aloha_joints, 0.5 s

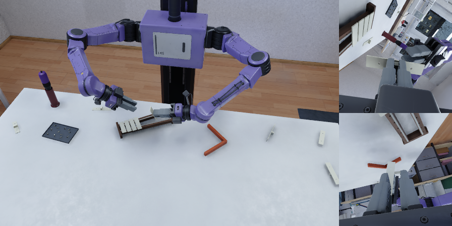R joints 107 46 71 84 128 85 82, 530 -108 182, -21 75 -63, -98 -19 11, 18. L joints 100 42 63 94 26 -47 13, 533 -1 157, 1 -98 -19, 34 -17 92, 7. Torso joints 628. Base. Camera 1364 209 1040, -69 -13 -72, -17 99 -1
[1.743, 0.733, 1.106, 1.639, 0.451, -0.816, 0.230, 0.07, 1.862, 0.802, 1.244, 1.467, 2.235, 1.479, 1.430, 0.20, 0.628, 0.000, 0.000, 0.000]

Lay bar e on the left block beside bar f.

[2.169, 0.459, 0.812, 1.764, -0.041, -0.641, 0.243, 0.00, 2.050, 1.091, 1.099, 1.831, 1.756, 1.568, 0.829, 0.20, 0.627, 0.000, 0.000, 0.000]
